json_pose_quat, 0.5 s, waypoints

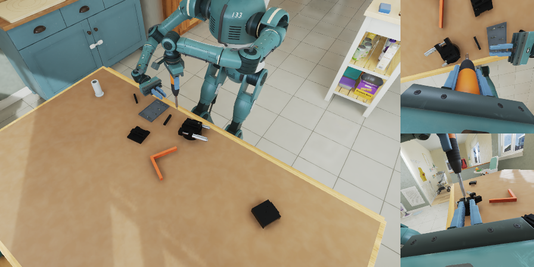R 482 -103 140, 14 99 -3, 99 -14 0, 13. L 483 -4 269, 0 0 -100, -43 -90 0, 36. Base. Camera 1117 650 1019, -50 -40 -77, -63 78 0
{"right": {"position": [0.482, -0.103, 0.140], "rotation": [0.458, -0.541, -0.469, -0.527], "gripper": 0.013}, "left": {"position": [0.483, -0.004, 0.269], "rotation": [0.001, 0.976, -0.220, 0.001], "gripper": 0.036}, "base": [0.000, 0.000, 0.000]}

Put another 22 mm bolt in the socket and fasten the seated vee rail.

{"right": {"position": [0.481, -0.103, 0.140], "rotation": [0.458, -0.541, -0.468, -0.527]}, "left": {"position": [0.480, 0.043, 0.243], "rotation": [0.000, 0.866, -0.500, -0.001], "gripper": 0.026}}
